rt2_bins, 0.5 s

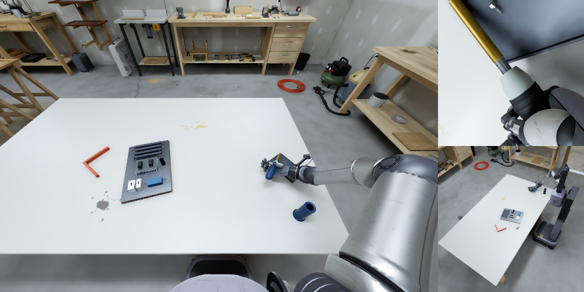R 533 -220 828, 65 74 17, -3 26 -97, 0, tips 14 55 98, 18 60 105, 4 32 102, -11 49 102. Base. Head 0 50. Camera 129 -3 1405, 65 0 -76, 0 -100 0

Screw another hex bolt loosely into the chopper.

0 125 131 121 87 160 144 255 128 128 128 128 128 128 128 128 128 128 128 128 128 128 128 128 128
